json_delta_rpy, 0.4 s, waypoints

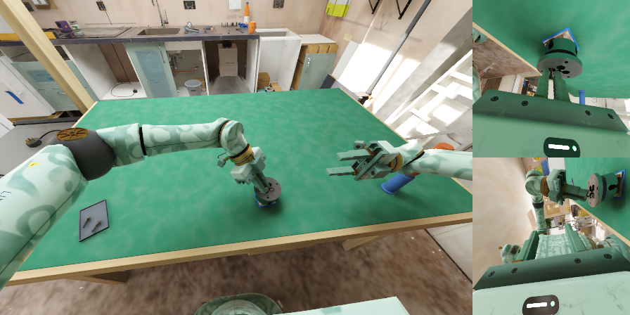R 417 -301 200, -1 100 1, 0 1 -100, 52. L 437 -126 86, -35 -50 -79, 79 -61 4, 11. Base. Camera 183 -9 521, 67 -7 -74, -11 -99 0

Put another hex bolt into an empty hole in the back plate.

{"right": {"position": {"x": -0.2, "y": 0.1, "z": 0.1}, "rotation": {"roll": -0.1, "pitch": 0.1, "yaw": 0.0}}, "left": {"position": {"x": -0.5, "y": 0.1, "z": 0.0}, "rotation": {"roll": -0.5, "pitch": 0.1, "yaw": 0.0}, "grip": 0.22}, "base": {"forward": 0.2, "left": 0.2, "turn_left": 0.0}}
